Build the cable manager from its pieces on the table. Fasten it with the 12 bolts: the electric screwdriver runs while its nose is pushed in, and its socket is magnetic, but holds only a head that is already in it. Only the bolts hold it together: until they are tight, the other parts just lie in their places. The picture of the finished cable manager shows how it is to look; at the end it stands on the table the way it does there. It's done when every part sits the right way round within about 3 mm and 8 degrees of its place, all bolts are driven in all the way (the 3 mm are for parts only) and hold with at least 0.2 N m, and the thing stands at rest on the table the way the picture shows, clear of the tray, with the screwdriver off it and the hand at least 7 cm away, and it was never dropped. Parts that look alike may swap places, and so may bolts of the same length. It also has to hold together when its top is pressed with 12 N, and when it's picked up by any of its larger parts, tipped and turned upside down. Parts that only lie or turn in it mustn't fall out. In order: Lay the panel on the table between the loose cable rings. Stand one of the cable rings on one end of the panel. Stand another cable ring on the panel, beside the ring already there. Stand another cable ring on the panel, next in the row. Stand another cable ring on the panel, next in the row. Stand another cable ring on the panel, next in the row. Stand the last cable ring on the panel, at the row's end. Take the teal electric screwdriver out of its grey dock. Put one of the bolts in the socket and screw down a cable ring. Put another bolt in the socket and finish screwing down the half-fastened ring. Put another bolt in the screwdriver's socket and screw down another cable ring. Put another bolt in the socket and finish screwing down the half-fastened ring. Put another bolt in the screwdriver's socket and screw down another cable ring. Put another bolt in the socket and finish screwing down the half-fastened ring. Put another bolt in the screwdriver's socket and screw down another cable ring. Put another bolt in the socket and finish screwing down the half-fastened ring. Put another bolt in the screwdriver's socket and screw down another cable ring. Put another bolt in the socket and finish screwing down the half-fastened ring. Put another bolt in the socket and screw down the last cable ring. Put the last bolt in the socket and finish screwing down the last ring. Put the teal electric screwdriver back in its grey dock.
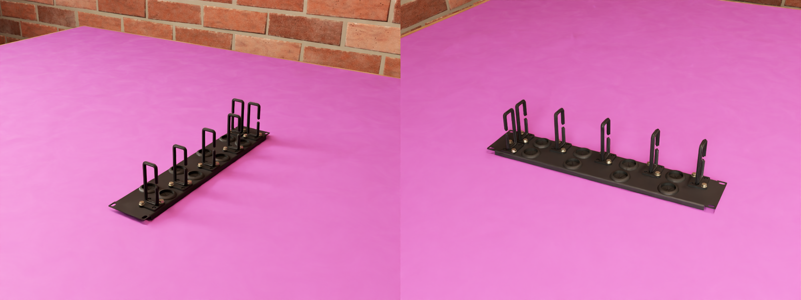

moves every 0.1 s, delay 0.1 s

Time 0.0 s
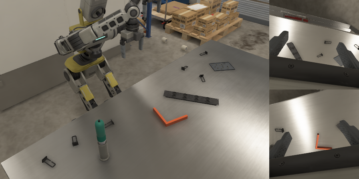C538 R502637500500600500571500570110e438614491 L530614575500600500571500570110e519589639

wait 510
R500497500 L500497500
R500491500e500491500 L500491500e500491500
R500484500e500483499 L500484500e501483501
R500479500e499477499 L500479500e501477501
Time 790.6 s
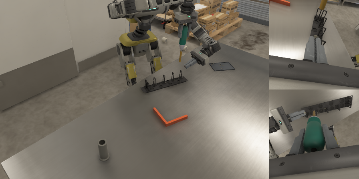C538 R570625524500600500409500460036e502590540 L578676528416537460456496590002e624667622

L479493483493500508500e479509488
L489496491496500505500
L496499497
L500500500
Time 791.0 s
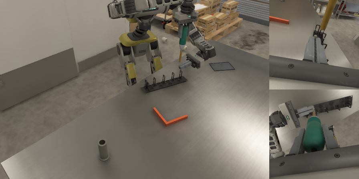C538 R569625524500600500409500460036e502590540 L570673521412523458457500590002e615671616

hold
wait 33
R500500500
R501501499
R501503498
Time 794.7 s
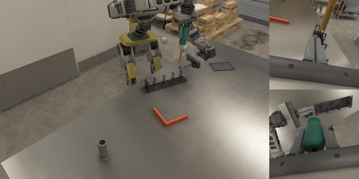C538 R570626524500600500409500460036e502590540 L570673522412524458457500590002e615671616

R502505497
R501506497
R501506498
R500505499
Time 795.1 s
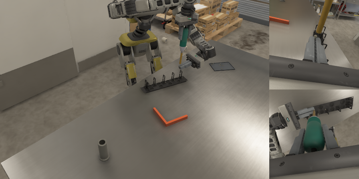C538 R570628522500600500409500460036e503591540 L570673522412524458457500590002e615671616

R500503499
R500502500
R500502500
R500503500
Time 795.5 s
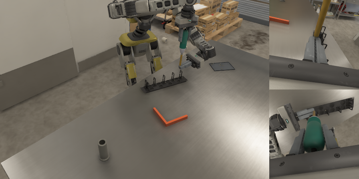C538 R570630522500600500409500460036e502592539 L570673522412524458457500590002e615671616

R500504500
R500504500
R499504500
R499504500 L500496500499500502500
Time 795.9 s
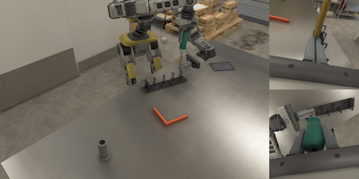C538 R570631522500600500408500460036e502593539 L570674522413524458457500590002e615671616

R500504500 L501495500498500504500
L501495500496500508500
R500504500 L500497500494500512500
L498497500493500513500
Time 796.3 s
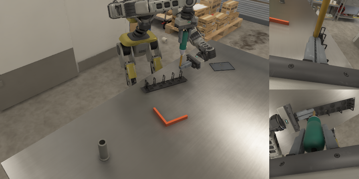C538 R570632522501600500408501460036e502593539 L571673522411519458457499590002e614672616

L498497500493500513500
L499498500495500510500
L499498500
R500502500
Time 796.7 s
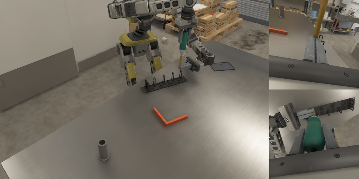C538 R570632522500600500409500460036e502593539 L570673521410500457457500590002e608676616

R499500500
R499499500
R499499500
hold
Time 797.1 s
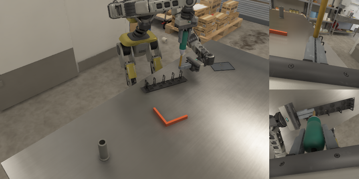C538 R570631522500600500409500460036e502593539 L570673521410499457457500590002e608676616

R500500500
hold
hold
hold
hold
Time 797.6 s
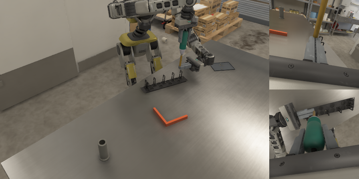C538 R570631522500600500409500460036e502593539 L570673521410499457457500590001e608676616

hold
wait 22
L500499500500500500515
hold
hold
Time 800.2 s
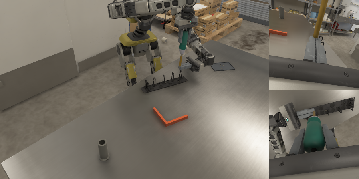C538 R570631522500600500409500460036e502593539 L570673521410499457457500590006e608676616

hold
R500498501 L500502501500500500506
R500496501
R500493501 L501501501
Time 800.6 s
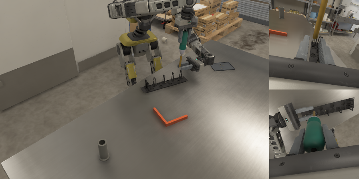C538 R570632522500600500408500460036e502593539 L570672521410499457457500590022e608676616

R498489501 L504500502
R493490502 L507502507500500499492
R482502503 L506508515502500494500
R473515505 L501514522505501490486
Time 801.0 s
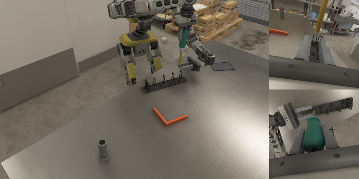C538 R569628522500600500409500460036e501591539 L572673523410499457457500590014e609676618

R467524505 L490519525507502486500
R465526506 L482521522507502486500
R465527506e461511491 L480521511505501490500
R470527506 L483519502
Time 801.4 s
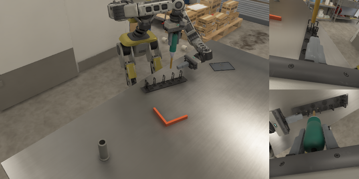C538 R555638524500600499408500460036e485596533 L568681533411520460459500591000e614677627

R478527504501500500500 L489516499
R487526503 L496513499
R495526503 L499509500
R500524502 L501509500
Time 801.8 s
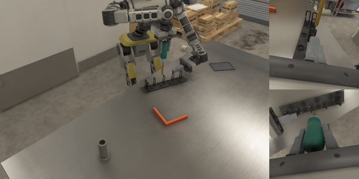C538 R545650526501600500408501460036e473602531 L563687533411523460459500591000e612678627

R501518500
R501510499 L501509501502500498500
R501504499
hold
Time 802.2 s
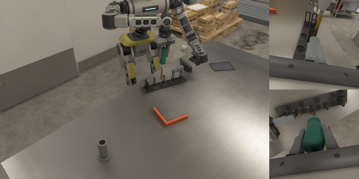C538 R545659527501600500408501460036e473606530 L563687533411522460459500591000e611679627

hold
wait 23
R501500500
R501501499
R502503499
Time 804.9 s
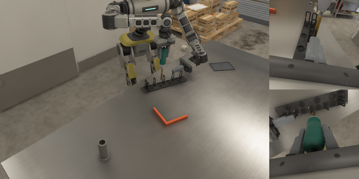C538 R546659527501600500409501460036e473606530 L563687533411522460459501591000e612679627

R502503499
R502503499
R501502500
R501502500
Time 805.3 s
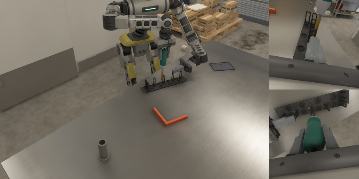C538 R546661527501600500409501460036e474607530 L563687533411522460459500591000e612679627

R501502500
R501502499
R500502499
R500502499
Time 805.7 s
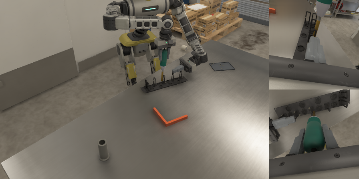C538 R547662527501600500409501460036e474607530 L563687533411522460459500591000e612679627

R500502500
R500501500
R500501500
R500500500
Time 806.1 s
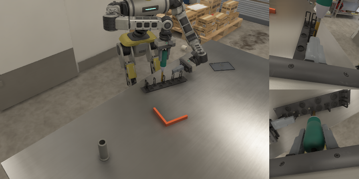C538 R546663527501600500409501460036e474608530 L563687533411522460459500591000e612679627

hold
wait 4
R500500500
R500502500
R500503500
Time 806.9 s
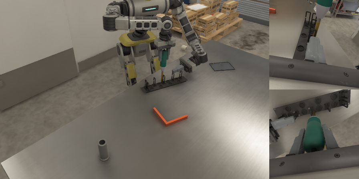C538 R546663527501600500409501460036e474608530 L563687533411522460459500591000e612679627

R500504500
R500506500
R500506499
R500506499
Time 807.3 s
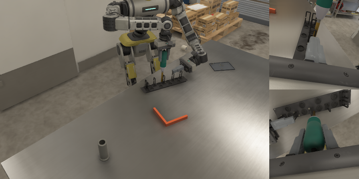C538 R546664527501600500408501460036e474608530 L563687533411522460459501591000e611679627

R500506500
R500506500
hold
hold
